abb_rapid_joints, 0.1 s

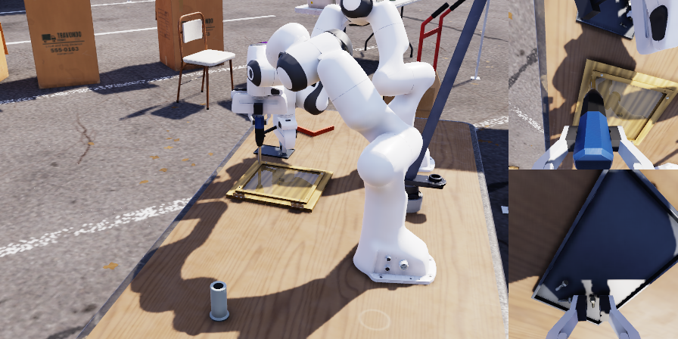R joints -47 35 42 140 -63 25 -160, 500 -324 20, 0 0 -100, 49 -87 0, 14. L joints 17 40 36 89 -26 60 -20, 548 -140 195, 0 -1 -100, -98 -17 0, 32. Camera 34 1705 901, 25 -87 -43, -96 -28 0
T_ROB_R: MoveAbsJ [-47.1,34.8,41.7,140.3,-62.8,25.3,-160.2], vmax, fine, tool0;
T_ROB_R: g_MoveTo 13.5;
T_ROB_L: MoveAbsJ [17.3,40.3,35.9,88.6,-25.6,59.6,-20.3], vmax, fine, tool0;
T_ROB_L: g_MoveTo 32.3;

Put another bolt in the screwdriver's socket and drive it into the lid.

T_ROB_R: MoveAbsJ [-50.7,31.6,45.3,142.6,-59.1,25.7,-163.2], vmax, fine, tool0;
T_ROB_R: g_MoveTo 9.5;
T_ROB_L: MoveAbsJ [17.3,40.5,35.7,89.1,-25.9,58.7,-20.1], vmax, fine, tool0;
T_ROB_L: g_MoveTo 0.0;
